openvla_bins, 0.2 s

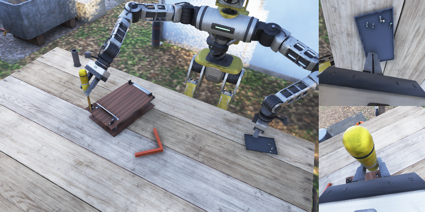R -334 -79 1070, -56 83 3, -73 -51 46, 33. L 474 139 1155, -6 71 70, -55 56 -62, 2. Base. Camera 921, 6 -71 -70

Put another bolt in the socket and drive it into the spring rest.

128 127 127 128 128 128 55 128 128 128 128 128 128 0 128 128 128
